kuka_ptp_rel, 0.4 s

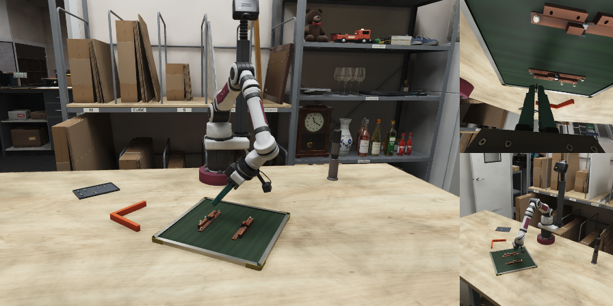R joints -11 53 88 -54 84 122, 369 -43 821, -33 -54 -77, 88 -48 -4, 6. Camera 1264 -126 1212, -96 13 -25, 13 99 2

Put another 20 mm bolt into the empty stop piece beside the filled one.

PTP_REL {A1 -0.26, A2 0.57, A3 -0.61, A4 -0.10, A5 0.44, A6 1.02}
GRIP(0.0)
